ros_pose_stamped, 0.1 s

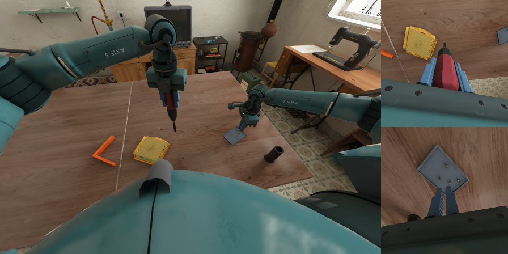R 454 -351 72, 0 0 -100, 99 -17 0, 7. L 467 -15 280, 1 0 -100, -34 -94 -1, 33. Base. Camera 104 -15 579, 62 -12 -77, -20 -98 0
right_pose: {position: {x: 0.4543, y: -0.3514, z: 0.0719}, orientation: {x: -0.766, y: -0.643, z: -0.002, w: 0.000}}
right_gripper: {position: 0.0072}
left_pose: {position: {x: 0.4672, y: -0.0154, z: 0.2798}, orientation: {x: -0.985, y: 0.171, z: -0.002, w: 0.002}}
left_gripper: {position: 0.0334}
base: {forward: 0.0000, left: 0.0000, turn_left: 0.000}

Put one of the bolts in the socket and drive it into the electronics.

right_pose: {position: {x: 0.4541, y: -0.3514, z: 0.0721}, orientation: {x: -0.768, y: -0.640, z: -0.002, w: 0.000}}
right_gripper: {position: 0.0086}
left_pose: {position: {x: 0.4670, y: -0.0154, z: 0.2813}, orientation: {x: -0.985, y: 0.171, z: -0.003, w: 0.002}}
left_gripper: {position: 0.0000}
base: {forward: 0.0000, left: -0.0002, turn_left: 0.000}
